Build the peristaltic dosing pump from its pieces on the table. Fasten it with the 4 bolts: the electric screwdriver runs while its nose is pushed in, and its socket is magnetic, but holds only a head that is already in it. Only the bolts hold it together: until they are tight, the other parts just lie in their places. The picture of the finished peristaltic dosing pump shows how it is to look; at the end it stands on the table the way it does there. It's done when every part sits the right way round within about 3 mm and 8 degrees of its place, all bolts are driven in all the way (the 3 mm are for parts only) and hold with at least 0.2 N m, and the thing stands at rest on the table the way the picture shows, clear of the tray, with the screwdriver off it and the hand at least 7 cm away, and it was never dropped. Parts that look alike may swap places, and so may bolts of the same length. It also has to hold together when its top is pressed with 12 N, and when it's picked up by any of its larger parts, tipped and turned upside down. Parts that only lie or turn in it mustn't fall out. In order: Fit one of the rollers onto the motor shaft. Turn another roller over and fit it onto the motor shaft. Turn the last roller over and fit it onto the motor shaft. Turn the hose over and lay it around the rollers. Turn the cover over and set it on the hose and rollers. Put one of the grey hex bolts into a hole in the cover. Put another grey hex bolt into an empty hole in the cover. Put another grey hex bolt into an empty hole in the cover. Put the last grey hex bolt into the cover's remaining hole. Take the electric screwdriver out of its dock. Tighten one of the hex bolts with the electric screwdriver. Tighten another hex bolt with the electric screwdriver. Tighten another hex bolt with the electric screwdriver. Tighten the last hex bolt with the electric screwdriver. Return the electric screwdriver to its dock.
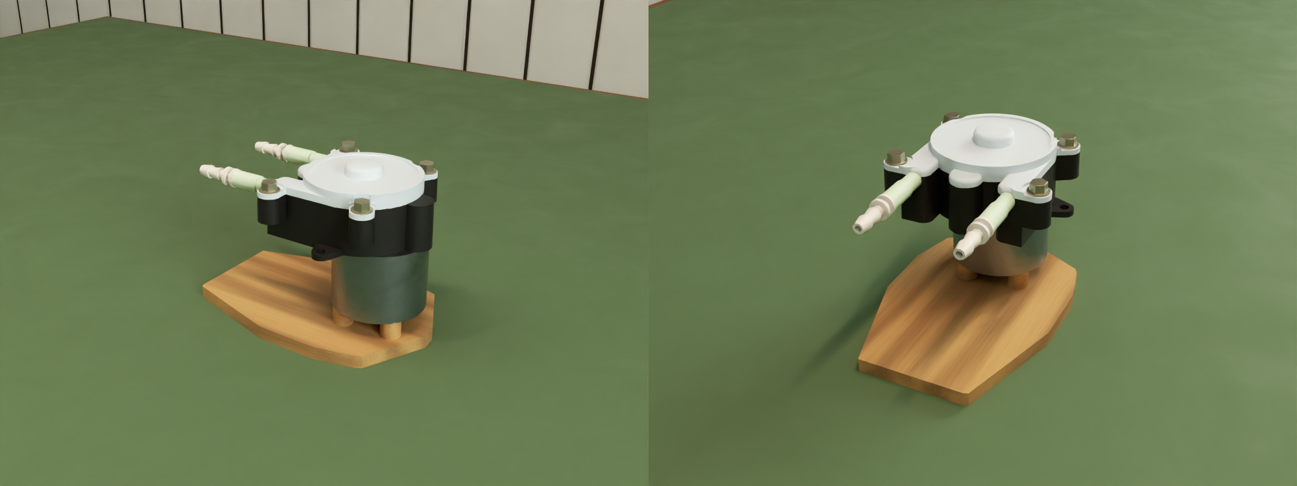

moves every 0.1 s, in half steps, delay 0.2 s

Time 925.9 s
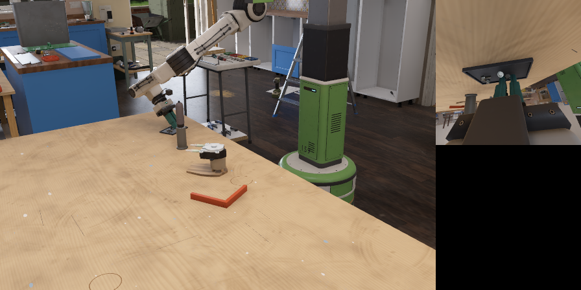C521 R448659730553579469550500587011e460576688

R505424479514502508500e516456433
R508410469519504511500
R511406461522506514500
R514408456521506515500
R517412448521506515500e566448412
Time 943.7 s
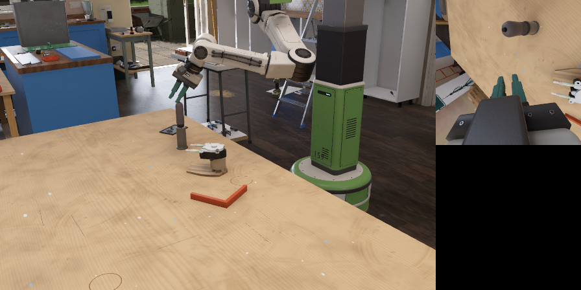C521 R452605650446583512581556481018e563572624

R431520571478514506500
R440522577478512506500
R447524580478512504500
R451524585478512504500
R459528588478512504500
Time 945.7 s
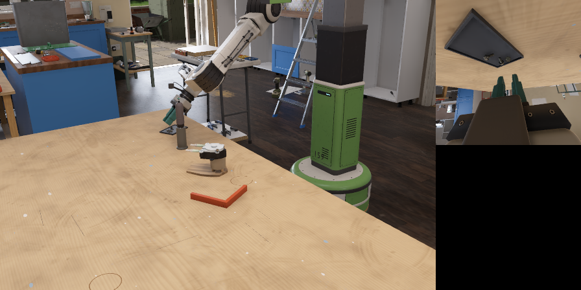C521 R437651719436570469547504412018e487586658

hold
hold
hold
hold
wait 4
R502500501
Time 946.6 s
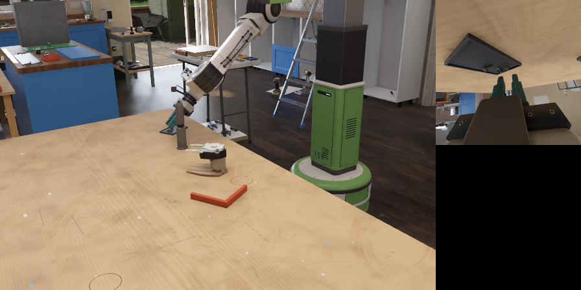C521 R439654719436569467546500411018e486587659

R502504501
R502510501
R500518500
R500522500
R500516500
R500508500
R500504500
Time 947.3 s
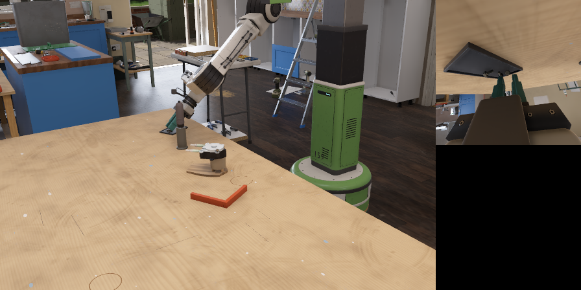C521 R439657719436569467546500411018e487588660

hold
R500504500500500500482
hold
hold
R500504500500500497500
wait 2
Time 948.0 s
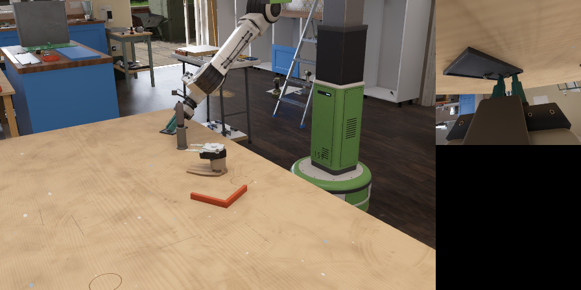C521 R439658719435569467546501411017e487589660

hold
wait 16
R501498498
R500488497501500498500
R490464497506498499500
R478440499512496497500e502484477
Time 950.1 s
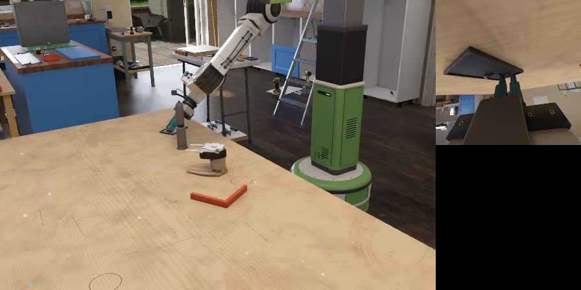C521 R439658720436570467546500411011e487589660

R465424494518494496500
R454416485523492495500
R455416473526492494500
R462420458527490493500
R475426442525490493500
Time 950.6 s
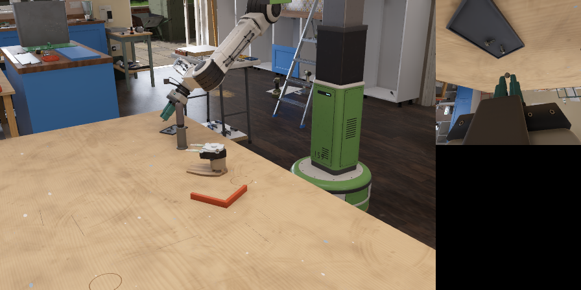C521 R432642718440575474550510414011e488583653

R487430429523492492500
R501434420523492492500
R510440414523490492500
R521450412521490491500
R528458409521490491500
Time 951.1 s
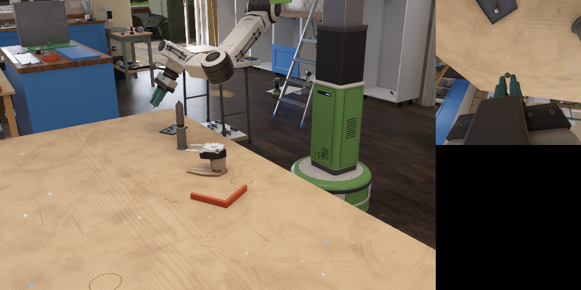C521 R427622702447584487558525423011e498573636

R538464409520490490500
R549466412520490490500
R558466416520490490500e605490470
R566470419521490488500
R572476424522490486500
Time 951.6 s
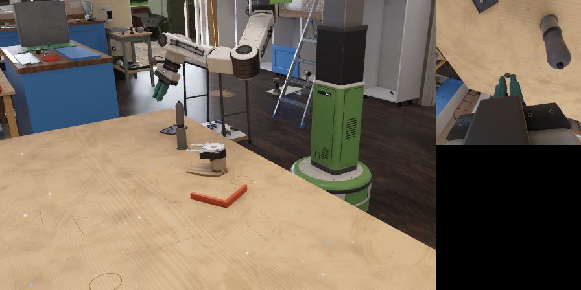C521 R435611678455589500567534434011e523567622

R579482428521488485500
R579486428521488485500
R574490428522488484500
R562498421523486482500
R549508412521486481500
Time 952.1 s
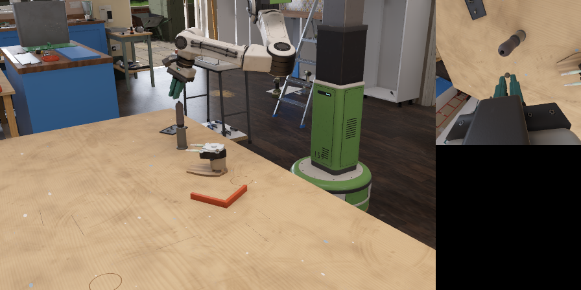C521 R455605658465593513577537448011e551566619

R541516406520486480500
R536520405520488480500
R535526407520488480500e505490496
R533536410520486480500
R529546412518486478500
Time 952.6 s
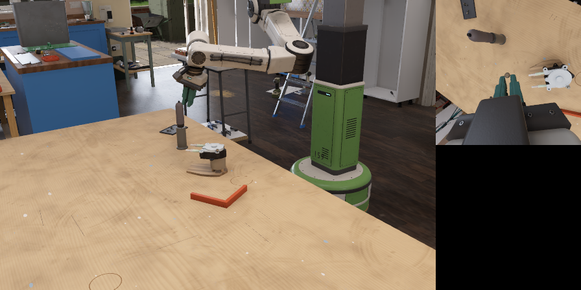C521 R469607635478593529589531466011e563565621

R526554413516488477500
R523564420514488478500
R522572432514486478500e449502495
R519576447512488479500
R515574459510492483500
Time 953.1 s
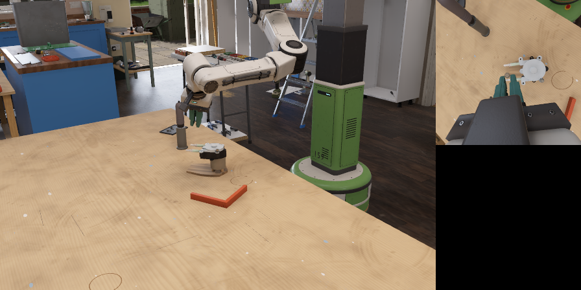C521 R476618613491590542596519480011e556565620

R509560477505494486500
R503538490
R501520498500500497500
hold
hold
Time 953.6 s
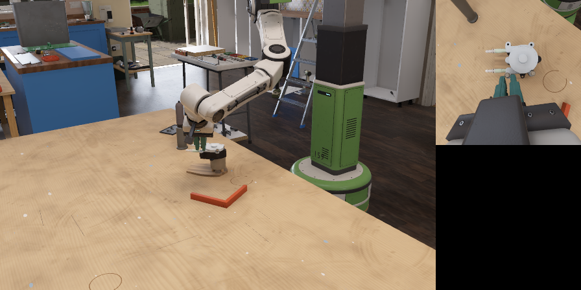C521 R480636602500586550599506490011e545567620

hold
hold
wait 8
R498504499
R498508499
R497508500
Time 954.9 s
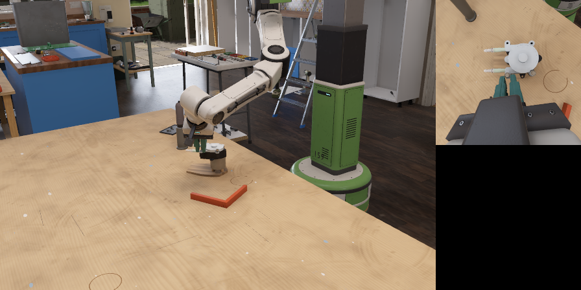C521 R480637602501586550599505489011e544568620

hold
R500502500
hold
hold
hold
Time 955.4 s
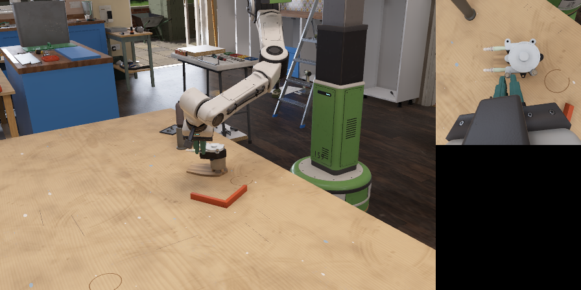C521 R479638602501586550599505489011e543568621

hold
hold
R499500502
hold
hold
hold
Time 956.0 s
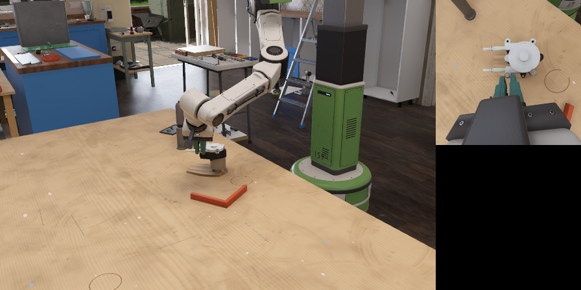C521 R479638602501586550599505489011e543569621

hold
hold
R500502500
R502504501
R502506501
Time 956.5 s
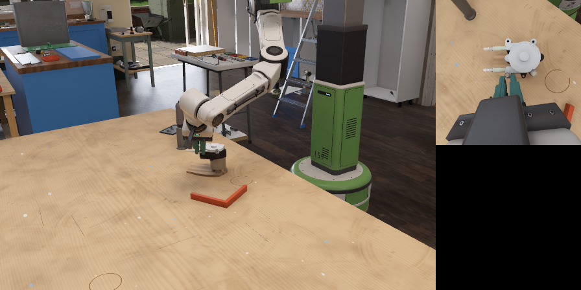C521 R479639602501586550599505489011e543569621

R502508501
hold
hold
hold
hold
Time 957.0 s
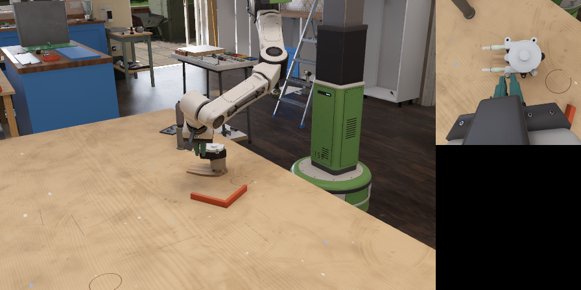C521 R479640602501586550599505490011e543569621

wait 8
R500500500500500500515
R500500500500500500507
hold
hold
hold
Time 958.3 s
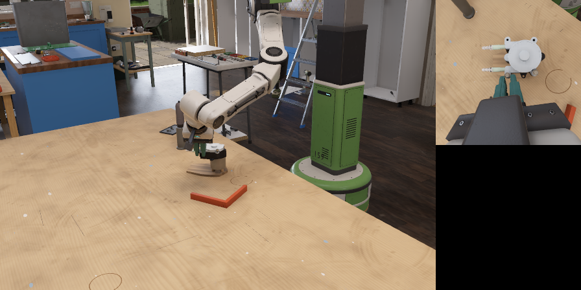C521 R479640602501586550599505490011e543569621

hold
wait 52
R502496501
R500488500
R503476502498500499500
R507464507498496496500
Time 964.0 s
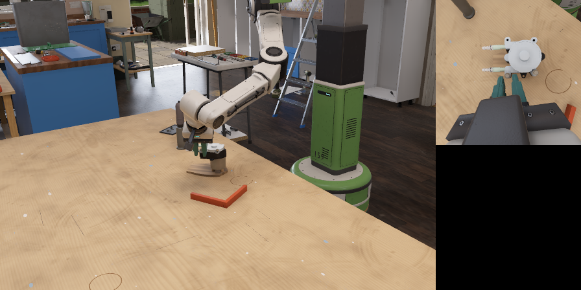C521 R479640602501586550599505489018e543569621

R518462523498490489500e539484491
R534466545498480482500
R545474567497470473500
R549478582496464468500
R542484592496462465500e555500513
